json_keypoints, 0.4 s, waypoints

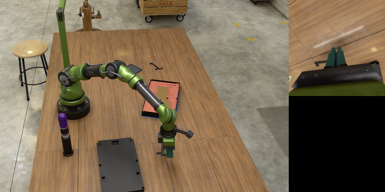R 425 -421 821, 11 -2 -99, -22 -98 0, 7. Camera 143 -1389 1902, 13 78 -61, 99 -14 3
{"arm": {"points": [412.5, -418.7, 940.4, 428.3, -408.1, 821.1, 422.3, -434.8, 821.1]}}

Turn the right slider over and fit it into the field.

{"arm": {"points": [391.1, -374.8, 964.7, 439.1, -356.9, 855.4, 441.6, -383.6, 855.4]}}
